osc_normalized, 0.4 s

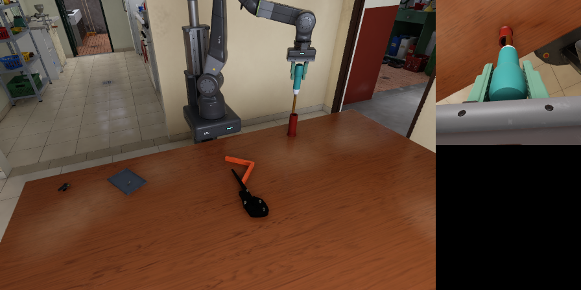R 349 318 309, -1 0 -100, -43 -90 1, 37. Base. Camera 1305 -374 703, -80 25 -55, 33 94 -4

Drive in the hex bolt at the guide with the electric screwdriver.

[0.365, -0.402, -0.031, 0.000, 0.000, 0.000, 0.97, 0.000, 0.000, 0.000]
